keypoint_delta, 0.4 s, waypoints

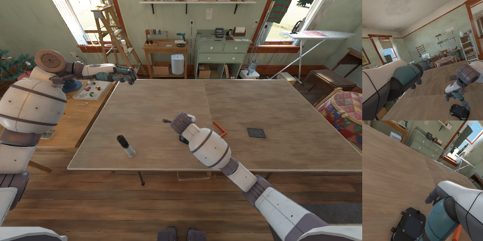R 45 653 465, 3 100 3, 47 -4 88, 84, tips 21 -14 152, 21 127 153, 8 54 93. L -261 349 480, 50 87 0, -78 46 -42, 0, tips 83 -118 99, 33 -101 130, 7 -105 137. Base. Head 0 50. Camera 1492, 0 77 64, 100 0 0

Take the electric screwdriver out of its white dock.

R500500500508500515492501485t500513501i500492501m500500500 L499502500500500498500500498t500500500i500500500m500500500 B500500500 E500501
